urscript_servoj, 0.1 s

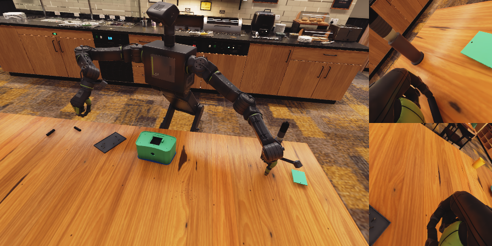R joints 89 56 -90 115 56 -72 66, 509 -218 162, 0 0 -100, 100 -3 0, 0, tips 15 43 106, 19 51 108, 6 44 69, -10 41 61, -22 40 55. L joints 38 65 -30 41 45 -111 138, 270 705 19, -1 1 -100, 99 -11 -1, 30, tips 15 -15 124, 15 -76 125, 6 -45 63, -10 -43 56, -22 -42 51. Torso joints 366. Base. Camera 1037 582 748, -73 -33 -59, -44 90 5
servoj([1.5591, 0.9740, -1.5774, 2.0000, 0.9750, -1.2639, 1.1578]) # right
rq_move(255) # right
set_thumb([0.015, 0.043, 0.106]) # right
set_index([0.019, 0.051, 0.108]) # right
set_middle([0.006, 0.044, 0.069]) # right
set_ring([-0.010, 0.041, 0.061]) # right
set_little([-0.022, 0.040, 0.055]) # right
servoj([0.6615, 1.1371, -0.5311, 0.7207, 0.7867, -1.9310, 2.4035]) # left
rq_move(174) # left
set_thumb([0.015, -0.015, 0.124]) # left
set_index([0.015, -0.076, 0.125]) # left
set_middle([0.006, -0.045, 0.063]) # left
set_ring([-0.010, -0.043, 0.056]) # left
set_little([-0.022, -0.042, 0.051]) # left
set_torso([0.366])
set_base([0.000, 0.000, 0.0000])

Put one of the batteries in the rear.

set_thumb([0.018, 0.050, 0.102]) # right
set_index([0.020, 0.045, 0.104]) # right
set_middle([0.006, 0.044, 0.068]) # right
set_little([-0.021, 0.040, 0.055]) # right
servoj([0.6393, 1.1616, -0.5260, 0.7746, 0.8013, -1.9425, 2.3937]) # left
rq_move(214) # left
set_thumb([0.015, -0.025, 0.123]) # left
set_index([0.016, -0.065, 0.123]) # left
set_little([-0.021, -0.042, 0.051]) # left
set_base([0.000, 0.000, -0.0003])
